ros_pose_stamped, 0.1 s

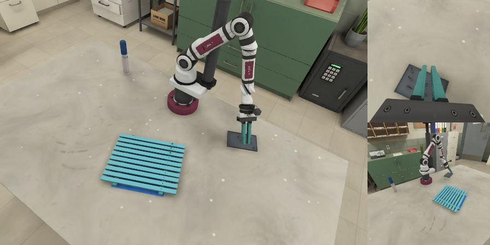R 77 397 60, 44 41 -80, 69 -73 1, 11. Camera 809 435 902, -59 -30 -75, -54 84 9
pose: {position: {x: 0.0770, y: 0.3970, z: 0.0604}, orientation: {x: -0.881, y: -0.351, z: -0.297, w: 0.115}}
gripper: {position: 0.0111}

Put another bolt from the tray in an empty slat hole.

pose: {position: {x: 0.0479, y: 0.4172, z: 0.0573}, orientation: {x: -0.832, y: -0.417, z: -0.326, w: 0.165}}
